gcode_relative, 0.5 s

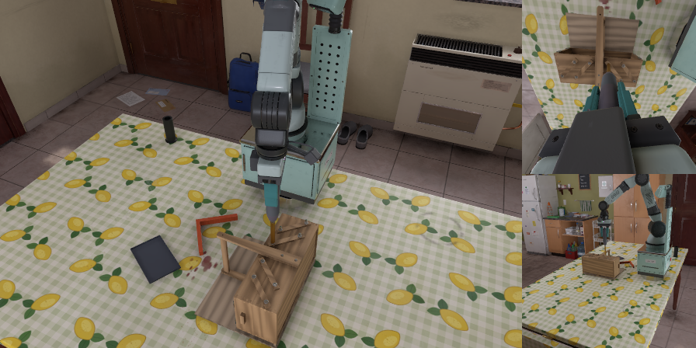R 371 102 1086, 0 1 -100, -96 -26 0, 32. Camera 1009 379 1735, -69 -33 -64, -42 91 -2

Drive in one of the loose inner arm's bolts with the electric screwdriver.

G91 G1 X0.0 Y0.0 Z0.0 A0.0 B0.0 C0.0 S18.0
